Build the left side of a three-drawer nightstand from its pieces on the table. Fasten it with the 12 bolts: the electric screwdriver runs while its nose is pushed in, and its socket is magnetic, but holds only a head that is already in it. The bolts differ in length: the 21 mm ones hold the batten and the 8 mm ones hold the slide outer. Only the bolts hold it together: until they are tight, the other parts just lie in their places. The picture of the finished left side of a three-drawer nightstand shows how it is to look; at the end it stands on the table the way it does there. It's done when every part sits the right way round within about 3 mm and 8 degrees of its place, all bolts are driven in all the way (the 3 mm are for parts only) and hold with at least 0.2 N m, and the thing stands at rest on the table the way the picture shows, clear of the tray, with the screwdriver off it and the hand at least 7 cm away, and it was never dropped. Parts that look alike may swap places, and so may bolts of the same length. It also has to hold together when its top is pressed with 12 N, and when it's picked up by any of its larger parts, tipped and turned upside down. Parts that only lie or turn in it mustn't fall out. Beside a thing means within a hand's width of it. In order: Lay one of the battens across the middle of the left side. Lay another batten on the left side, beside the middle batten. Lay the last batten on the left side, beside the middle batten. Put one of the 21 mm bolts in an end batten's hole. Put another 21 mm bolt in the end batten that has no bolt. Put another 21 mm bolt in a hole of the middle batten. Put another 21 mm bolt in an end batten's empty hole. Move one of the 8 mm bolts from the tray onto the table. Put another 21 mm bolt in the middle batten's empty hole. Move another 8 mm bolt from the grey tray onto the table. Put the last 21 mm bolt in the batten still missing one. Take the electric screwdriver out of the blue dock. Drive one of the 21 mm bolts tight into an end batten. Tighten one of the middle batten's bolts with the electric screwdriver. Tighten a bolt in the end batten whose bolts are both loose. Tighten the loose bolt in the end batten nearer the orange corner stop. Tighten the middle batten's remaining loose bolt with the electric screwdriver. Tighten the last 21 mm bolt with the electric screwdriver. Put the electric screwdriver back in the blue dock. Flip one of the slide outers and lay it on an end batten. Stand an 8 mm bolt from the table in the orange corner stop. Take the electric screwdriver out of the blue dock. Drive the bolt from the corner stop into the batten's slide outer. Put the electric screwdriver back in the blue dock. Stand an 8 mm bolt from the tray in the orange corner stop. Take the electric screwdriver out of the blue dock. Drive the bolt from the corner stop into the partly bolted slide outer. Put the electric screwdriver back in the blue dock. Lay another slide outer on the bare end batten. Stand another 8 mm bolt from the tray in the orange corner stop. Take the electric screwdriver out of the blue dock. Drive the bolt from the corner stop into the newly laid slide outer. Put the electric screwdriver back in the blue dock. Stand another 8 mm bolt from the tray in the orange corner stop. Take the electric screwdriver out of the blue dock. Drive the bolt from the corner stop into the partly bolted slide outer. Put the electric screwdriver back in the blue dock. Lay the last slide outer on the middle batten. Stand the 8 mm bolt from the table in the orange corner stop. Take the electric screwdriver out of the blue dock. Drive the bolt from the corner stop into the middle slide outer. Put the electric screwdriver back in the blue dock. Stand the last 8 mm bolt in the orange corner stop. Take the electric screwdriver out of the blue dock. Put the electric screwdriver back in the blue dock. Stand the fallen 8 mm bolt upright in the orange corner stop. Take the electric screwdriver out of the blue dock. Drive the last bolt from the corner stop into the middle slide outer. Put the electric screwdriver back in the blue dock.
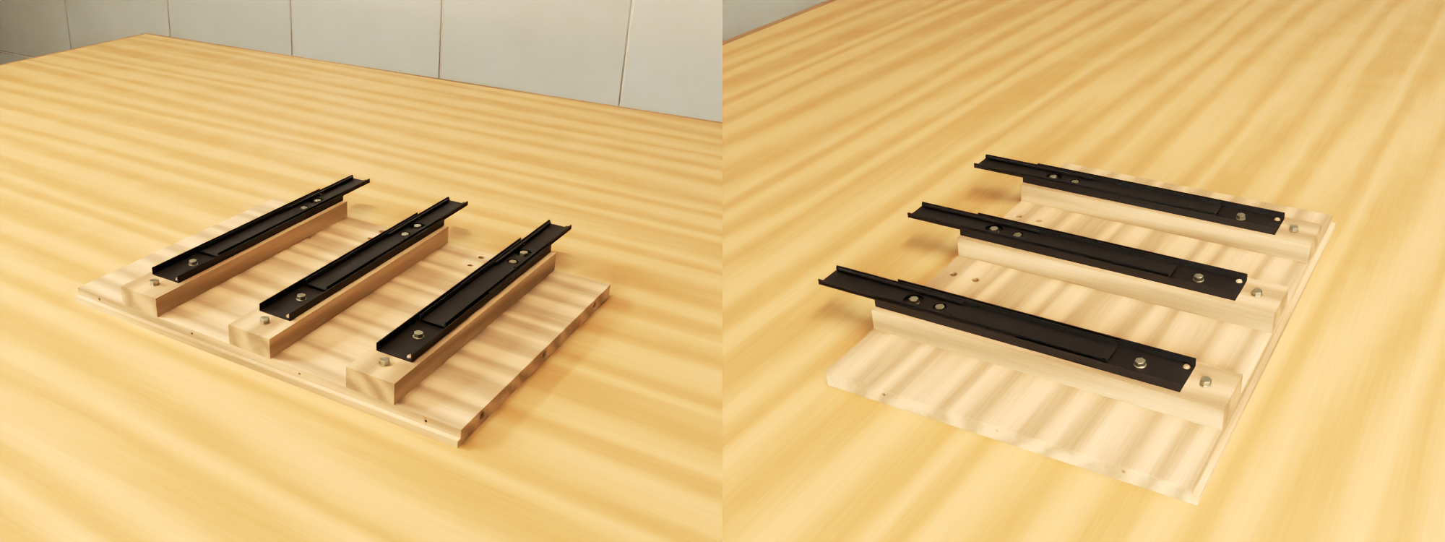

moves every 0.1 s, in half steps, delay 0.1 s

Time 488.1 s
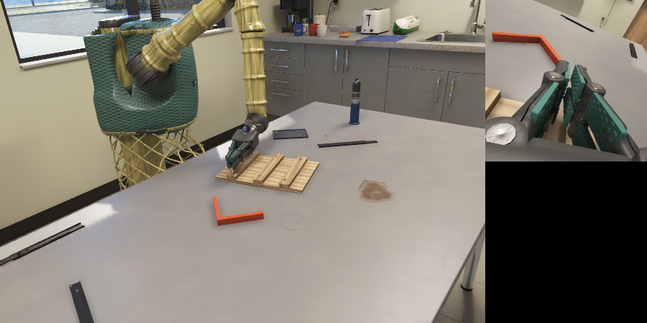C525 R483635543458524412410499543006e499504619

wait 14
R500500502
hold
R500502502
R500506502500500498500
R500506502
R500504502
R500502502
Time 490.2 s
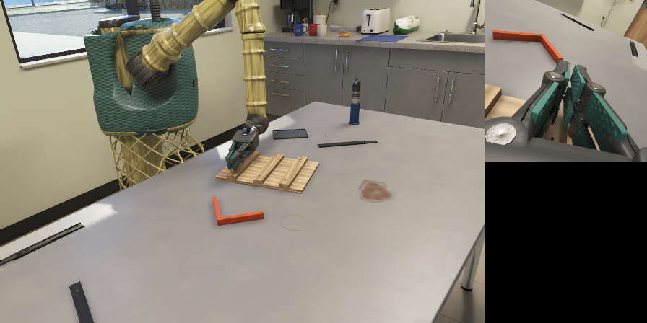C525 R483637544459524412410500543006e499505619

R500502500
R500504500
hold
hold
R500500502
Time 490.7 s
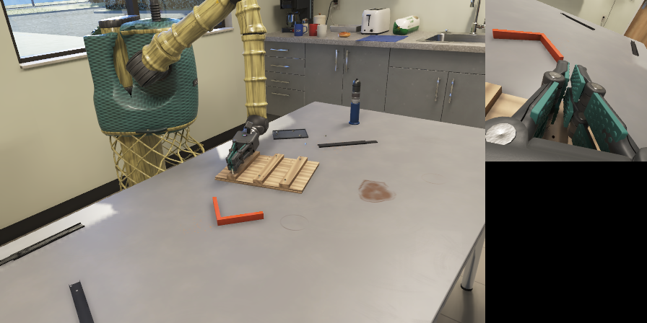C525 R483637544459524412410500543006e500506619

R500502502
R500504502
R500504502
R500502502
hold
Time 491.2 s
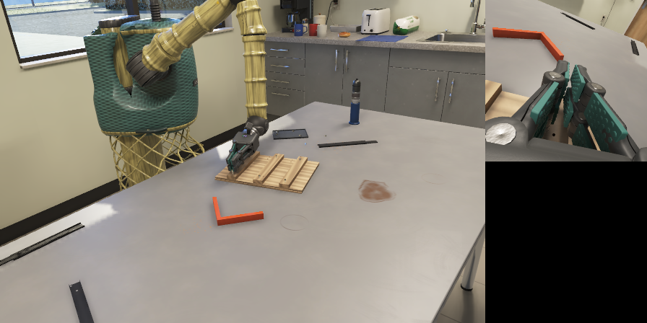C525 R483638544459524412410500543006e500507619

hold
hold
hold
hold
hold
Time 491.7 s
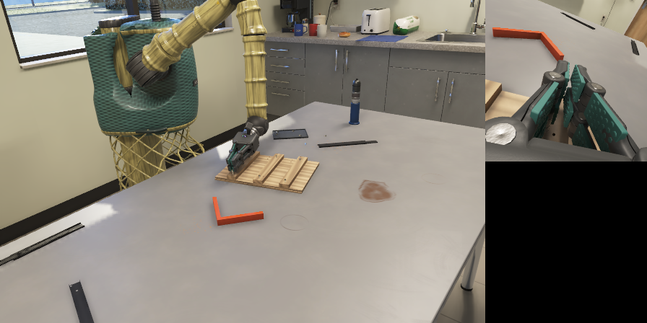C525 R483638544459524412410500543006e500507619

hold
R500500502500500500514
R500500502500500500507
hold
hold
